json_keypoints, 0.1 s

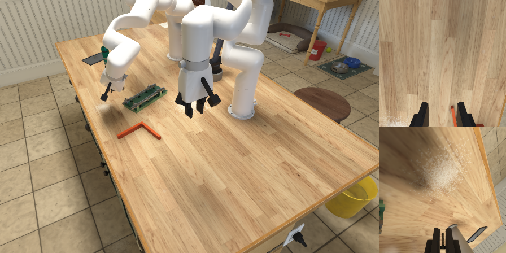R 565 -17 100, 6 -61 -79, 72 -52 45, 6. L 423 501 269, 0 0 -100, 100 7 0, 34. Camera 769 1074 771, -38 -65 -66, -87 50 0
{"right": {"points": [558.0, 56.1, 195.4, 555.7, -9.9, 94.4, 574.7, -23.6, 106.3]}, "left": {"points": [422.5, 500.9, 389.3, 450.0, 502.5, 269.5, 395.9, 498.5, 269.2]}}

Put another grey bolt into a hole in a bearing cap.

{"right": {"points": [544.4, 74.5, 194.8, 546.5, 6.5, 95.1, 567.0, -3.5, 105.5]}, "left": {"points": [422.4, 500.9, 389.4, 450.0, 502.5, 269.5, 395.8, 498.6, 269.3]}}
